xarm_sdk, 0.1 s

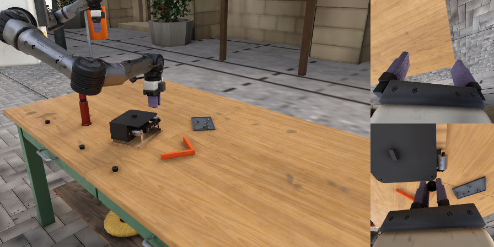R 529 -254 902, 0 0 -100, 49 87 0, 19. L 313 455 1132, 0 0 -100, 0 100 0, 94. Base. Camera 371 -1562 1363, 20 90 -39, 97 -22 -2
right.set_servo_cartesian([528.8, -253.8, 902.3, -179.8, 0.1, 150.4])
right.set_gripper_position(172)
left.set_servo_cartesian([312.6, 455.5, 1131.6, 179.9, 0.0, -179.9])
left.set_gripper_position(850)
base.move(0.0, 0.0, 0.0)

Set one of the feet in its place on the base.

right.set_servo_cartesian([527.8, -253.6, 892.3, -179.8, 0.1, 150.4])
right.set_gripper_position(0)
base.move(0.1, 0.0, 0.0)
